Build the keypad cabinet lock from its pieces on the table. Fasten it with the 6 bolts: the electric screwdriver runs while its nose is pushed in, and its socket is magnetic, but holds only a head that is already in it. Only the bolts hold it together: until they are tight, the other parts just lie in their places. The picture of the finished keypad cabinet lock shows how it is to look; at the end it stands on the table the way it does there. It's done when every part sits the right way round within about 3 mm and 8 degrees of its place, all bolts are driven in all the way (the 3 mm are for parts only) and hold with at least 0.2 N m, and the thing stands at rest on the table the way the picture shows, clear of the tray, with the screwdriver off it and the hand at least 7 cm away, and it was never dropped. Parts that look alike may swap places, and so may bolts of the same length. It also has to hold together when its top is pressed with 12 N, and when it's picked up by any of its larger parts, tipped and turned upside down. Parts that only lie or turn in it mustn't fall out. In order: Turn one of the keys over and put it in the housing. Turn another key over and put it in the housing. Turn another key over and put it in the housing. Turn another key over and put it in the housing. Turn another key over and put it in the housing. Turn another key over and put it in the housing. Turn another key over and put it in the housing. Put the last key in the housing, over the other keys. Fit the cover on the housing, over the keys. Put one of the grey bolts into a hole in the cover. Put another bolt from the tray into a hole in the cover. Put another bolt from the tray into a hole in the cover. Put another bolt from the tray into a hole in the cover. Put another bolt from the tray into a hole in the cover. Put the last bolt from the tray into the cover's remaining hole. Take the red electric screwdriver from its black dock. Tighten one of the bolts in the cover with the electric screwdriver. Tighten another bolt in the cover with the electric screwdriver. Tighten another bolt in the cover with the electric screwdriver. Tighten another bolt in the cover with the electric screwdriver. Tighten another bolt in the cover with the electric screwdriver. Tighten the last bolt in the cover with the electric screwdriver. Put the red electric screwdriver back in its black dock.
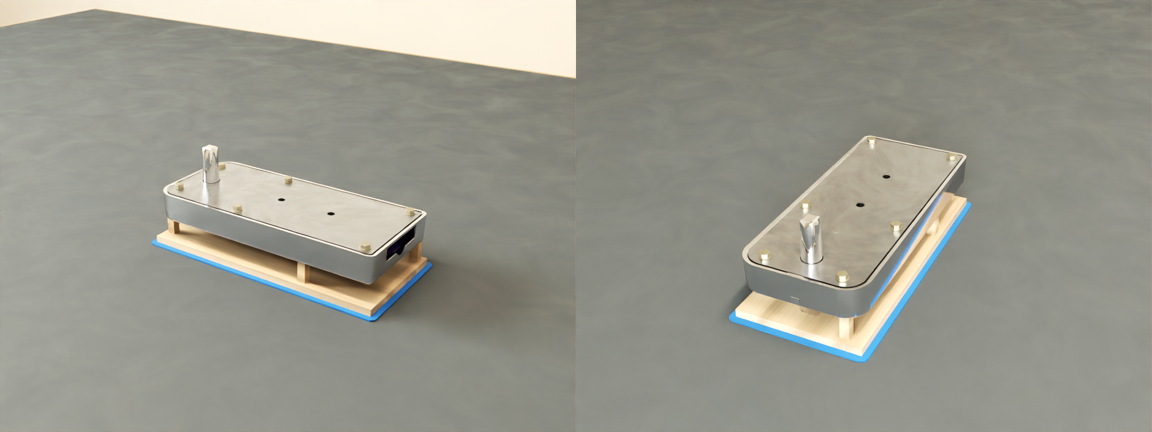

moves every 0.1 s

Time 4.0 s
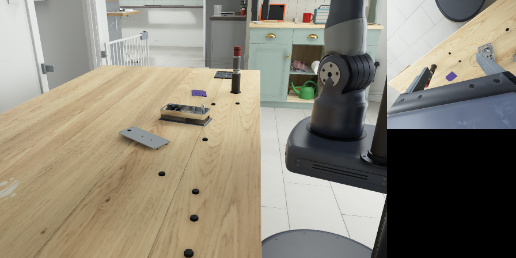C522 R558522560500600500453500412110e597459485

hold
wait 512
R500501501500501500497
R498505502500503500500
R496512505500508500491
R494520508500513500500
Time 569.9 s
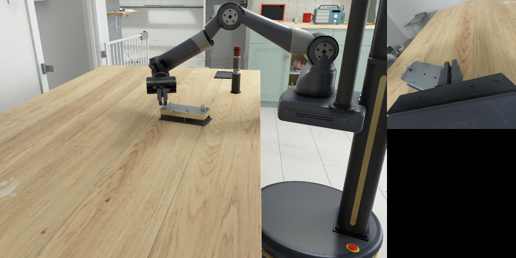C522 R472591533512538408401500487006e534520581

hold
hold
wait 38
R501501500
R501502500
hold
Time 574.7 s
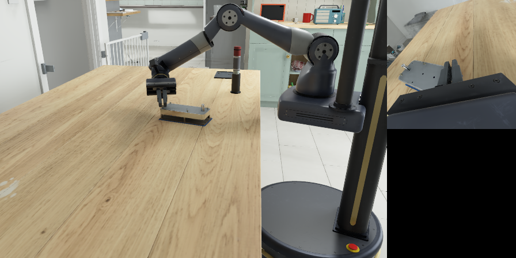C522 R471592533512538408401500487006e533521581

R502500500
R503500500
R502500501
R501501501
R501501502
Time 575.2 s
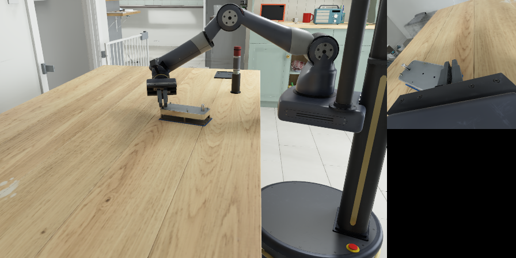C522 R472593533512537408401500487006e533521581

hold
R500501501
hold
hold
hold
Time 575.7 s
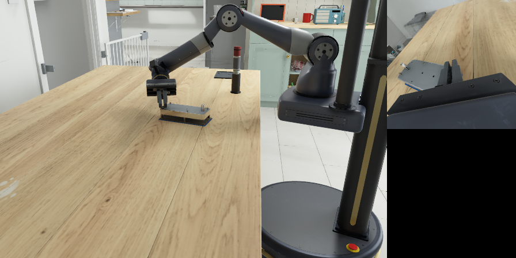C522 R472593533512538408401500487006e533522581

R502499500
hold
R501500500
hold
R501499500
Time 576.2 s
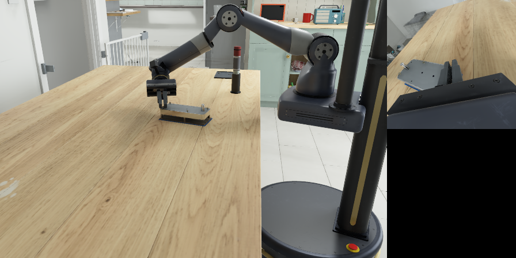C522 R472593533512538408401500487006e533522581

hold
hold
hold
hold
hold
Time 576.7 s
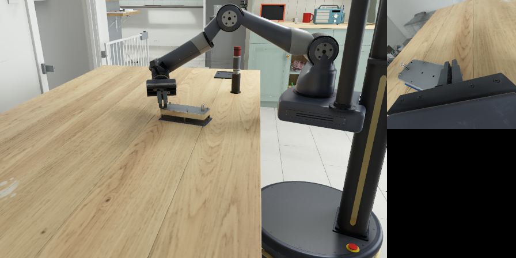C522 R472593533512538408401500487006e533522581

hold
hold
hold
hold
hold
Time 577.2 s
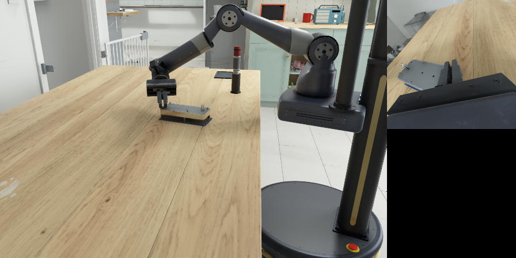C522 R472593533512538408401500487006e533522581

hold
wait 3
R501500500
R502501500500500500506
hold
R501499500
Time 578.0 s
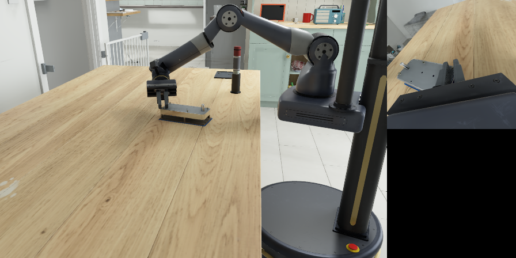C522 R472594533512538408401500487012e533522581

hold
hold
hold
hold
hold
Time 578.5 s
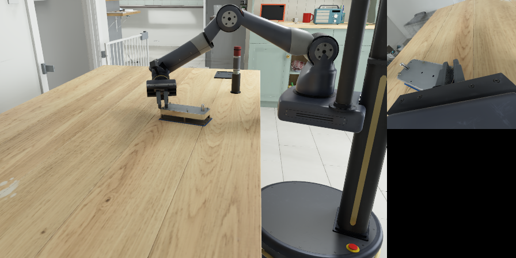C522 R472594533512538408401500487012e533522581

hold
hold
hold
hold
hold
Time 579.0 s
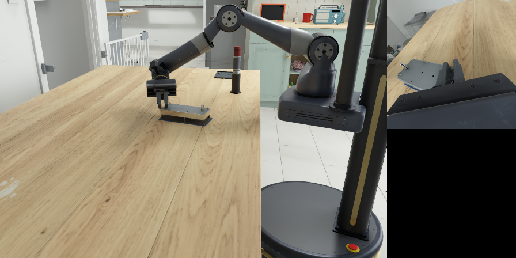C522 R472594533512538408401500487012e533522581

hold
hold
hold
hold
hold
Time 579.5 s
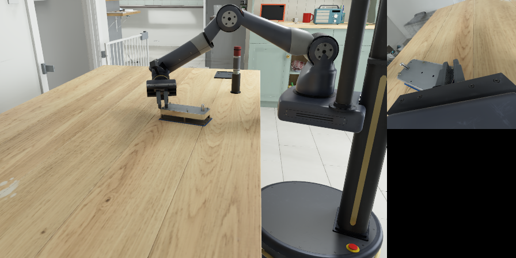C522 R472594533512538408401500487012e533522581

hold
hold
hold
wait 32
R501498501
R501496501
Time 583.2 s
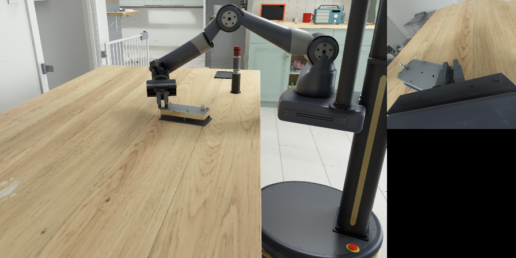C522 R472594533512538408401500487012e533522581

R501494501
R503491504501501499500
R506489510502502499500
R510490520504504498500
R513493529506506496500
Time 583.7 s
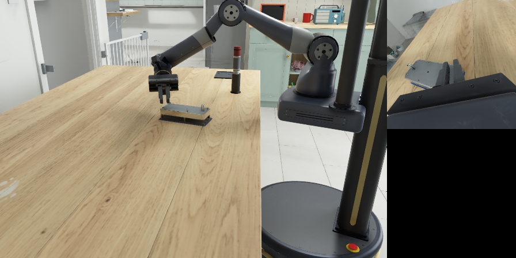C522 R474590537510541409401502490012e536515583

R517496538508507495500
R520499543509508494500
R521499545509509493500
R521499544509510493505
R521499545510510493500
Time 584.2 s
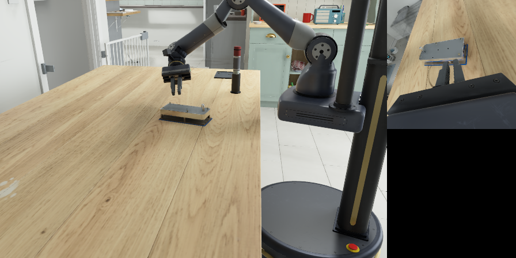C522 R483589560501554416401514508016e545502593

R521499546509509494500
R520500546509510494497
R520500546509511493500
R520500545509510493500
R521500546509511493500
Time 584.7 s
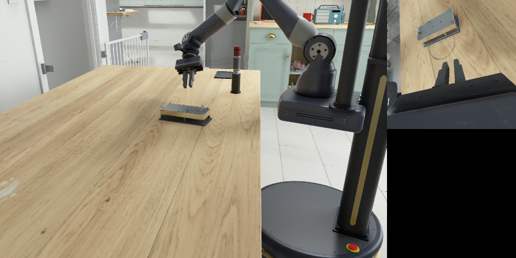C522 R494589585493568427407523530014e555492603

R521500546509511493500
R521501546509511493500
R520501546508511493500
R521501546508512493504
R520500545508512493500
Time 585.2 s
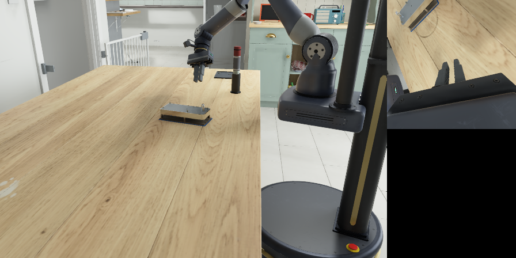C522 R504590610488579440420528553017e564487610

R521499546508512493500
R520499546508511494500
R520499547509512494500
R520500546508512494500
R521500545508512494500
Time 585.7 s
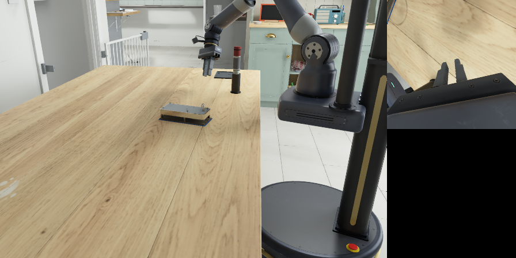C522 R515590636485588456438527574018e572485617

R521501545508513494503
R521500546508513494500
R521500547507512494496
R520500547507513494500
R520501546508513494500
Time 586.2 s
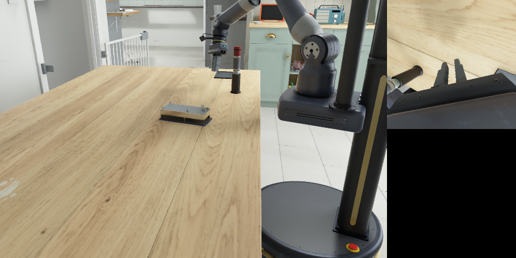C522 R526590661487595472460521589017e578487624

R521501545508513494500
R521501546508513494500
R521500546508513494500
R521500545507513494500
R521503544507513495500
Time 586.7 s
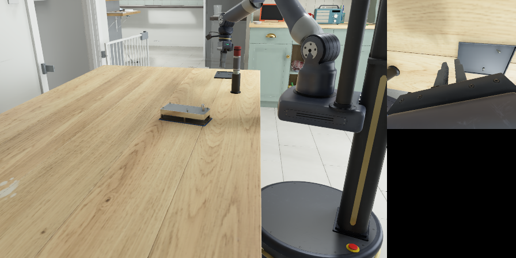C522 R537591687493599487486511598017e581491632

R519508542507512495500
R517512538507511495500
R513515529506509496500
R510515520505507497500
R506511511503504498500
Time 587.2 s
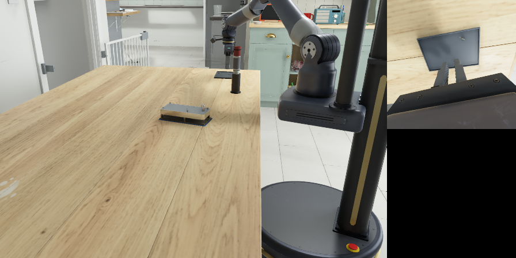C522 R545598705499600499505501600017e582500640

R503506505
R501503501
hold
hold
hold
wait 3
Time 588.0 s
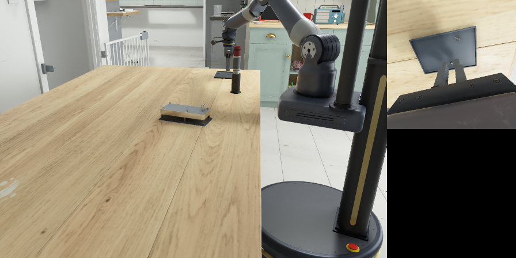C522 R545599706500600500506500600017e582501641

hold
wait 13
R500500499500501500494
R500503499500502500500
R500506499
R501507499500501500500
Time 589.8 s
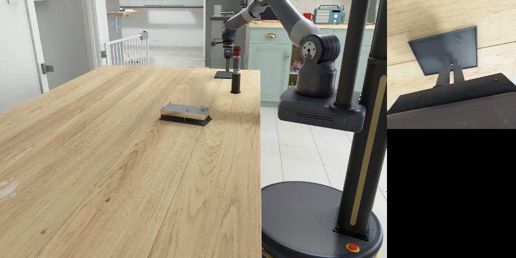C522 R545601706500600500508500600011e582502641

R500507499
R500506499
R500504499
R501503499
R501502499
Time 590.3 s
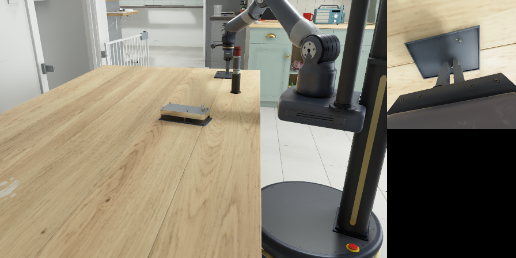C522 R545604706500600500508500600011e581504642

R500501499
R500501499
hold
R501500500
R501500500
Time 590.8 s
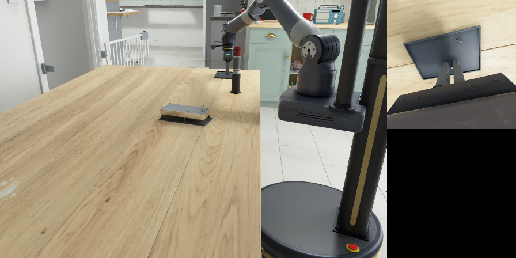C522 R545605706500600500508500600011e581504642

R501500499500500500496
hold
R500499499501500500497
hold
R501499499500500500500
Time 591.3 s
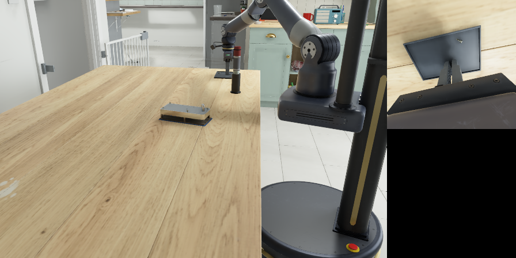C522 R545605706500600501508499600006e581504642

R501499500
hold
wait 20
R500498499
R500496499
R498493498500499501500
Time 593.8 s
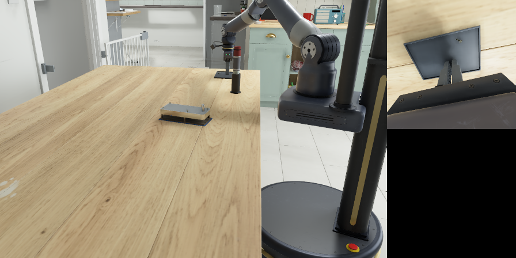C522 R545605706500600500508500600006e581504642

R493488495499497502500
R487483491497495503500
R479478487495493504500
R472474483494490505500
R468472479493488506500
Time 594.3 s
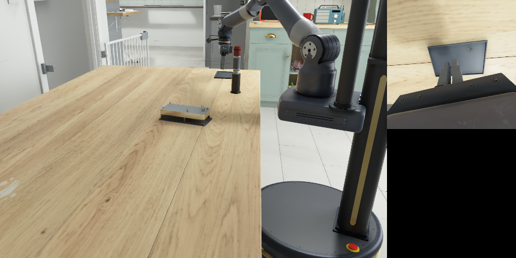C522 R536595700495600493497507600007e579501639

R467474475492488507500
R470480470492488507504
R474485464492487507500
R479490458492488508500
R483494454492488508500
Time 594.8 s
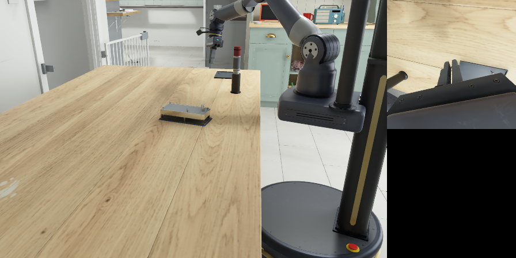C522 R520586683486596477472519594006e576497633

R487497452492488507500
R487498451492489507500
R488498451492489507500
R488498451492489508500
R487498452493490508500
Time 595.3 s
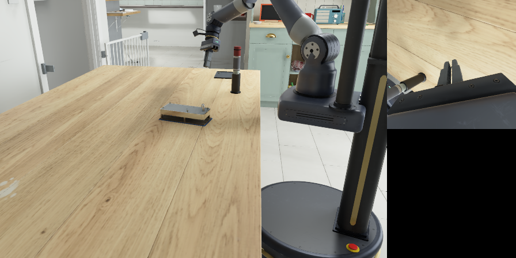C522 R513585657480589459450526583006e574490625

R487498452493490508500
R487499451493490507500
R487499451493491508500
R487498451493491508500
R487497452493491508500
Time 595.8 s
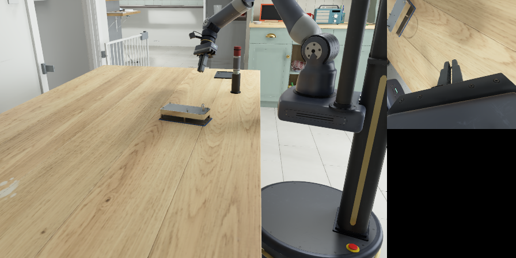C522 R506584630476580445432527568006e570487617

R487498452493492508500
R487498451493493508500
R488498452494493508500
R488498453494493508500
R487498453494493508500
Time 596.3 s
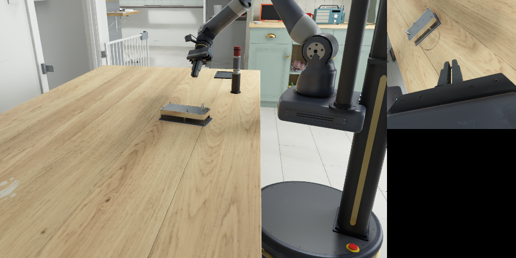C522 R499584604474569432420524555006e566486609

R487498453494493507500
R488498454494494507500
R488498453494495508500
R488498452494495508500
R488498453494495508500
